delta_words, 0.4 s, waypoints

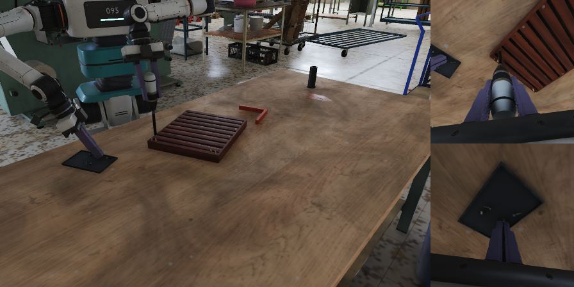R -389 539 934, 41 91 9, -21 0 98, 2. L -211 371 1032, 17 94 -29, 87 0 50, 37. Base. Camera 559, 0 47 88, 100 0 0

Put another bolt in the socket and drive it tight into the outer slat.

R right 0 tipaway 0 close 2 L down 2 close 37 B500500500
